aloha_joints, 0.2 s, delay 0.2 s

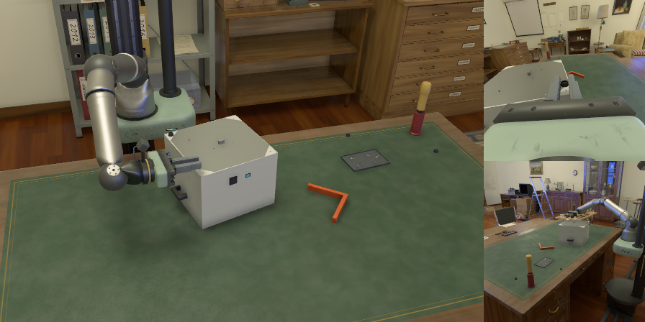R joints 21 60 21 63 64 93 60, 679 97 230, -9 99 -5, 100 9 1, 15. Torso joints 431. Base. Camera 1854 -133 1065, -79 24 -57, 28 96 2
[0.373, 1.041, 0.374, 1.095, 1.115, 1.622, 1.055, 0.14, 0.431, 0.000, 0.000, 0.000]

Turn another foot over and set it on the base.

[0.375, 1.049, 0.378, 1.098, 1.125, 1.618, 1.053, 0.00, 0.431, 0.000, 0.000, 0.000]
